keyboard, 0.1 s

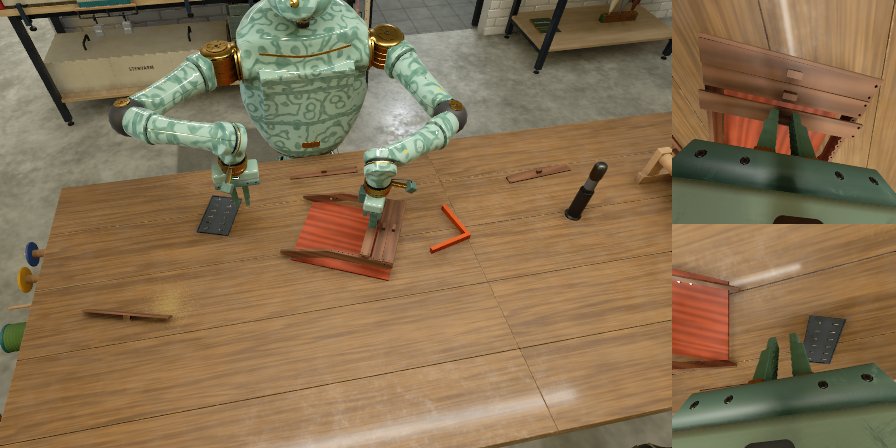R -247 906 840, 0 100 0, -98 0 -19, 17. L 105 968 826, -1 100 1, -25 1 -97, 17. Base. Camera 1068, 0 77 64, 100 0 0

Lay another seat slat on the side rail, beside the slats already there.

L> x17
